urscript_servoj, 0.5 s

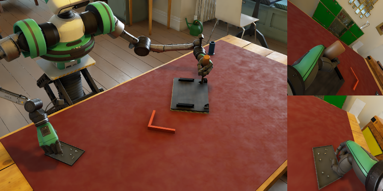R joints 29 82 -39 117 46 -47 69, 497 -331 800, 6 22 -97, 95 -30 -1, 6, tips 17 32 107, 18 62 107, 6 44 74, -10 41 66, -22 39 60. L joints 34 40 22 60 93 -75 12, 587 461 915, 26 -93 -25, -95 -30 12, 0, tips 14 -46 121, 23 -44 124, 5 -46 123, -9 -34 67, -21 -35 66. Torso joints 206. Base. Camera 1409 -654 1720, -62 54 -58, 66 75 0
servoj([0.5097, 1.4258, -0.6792, 2.0467, 0.8001, -0.8229, 1.2096]) # right
rq_move(239) # right
set_thumb([0.017, 0.032, 0.107]) # right
set_index([0.018, 0.062, 0.107]) # right
set_middle([0.006, 0.044, 0.074]) # right
set_ring([-0.010, 0.041, 0.066]) # right
set_little([-0.022, 0.039, 0.060]) # right
servoj([0.5954, 0.6910, 0.3871, 1.0528, 1.6296, -1.3108, 0.2125]) # left
rq_move(255) # left
set_thumb([0.014, -0.046, 0.121]) # left
set_index([0.023, -0.044, 0.124]) # left
set_middle([0.005, -0.046, 0.123]) # left
set_ring([-0.009, -0.034, 0.067]) # left
set_little([-0.021, -0.035, 0.066]) # left
set_torso([0.206])
set_base([0.000, 0.000, 0.0000])

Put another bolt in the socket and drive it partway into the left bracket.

servoj([0.5081, 1.4281, -0.6795, 2.0475, 0.7997, -0.8200, 1.2114]) # right
rq_move(240) # right
set_ring([-0.010, 0.040, 0.066]) # right
servoj([0.6131, 0.7295, 0.3028, 1.1121, 1.5617, -1.2849, 0.3073]) # left
set_thumb([0.016, -0.065, 0.112]) # left
set_index([0.016, -0.028, 0.115]) # left
set_middle([0.005, -0.035, 0.116]) # left
set_ring([-0.009, -0.037, 0.061]) # left
set_little([-0.021, -0.039, 0.059]) # left
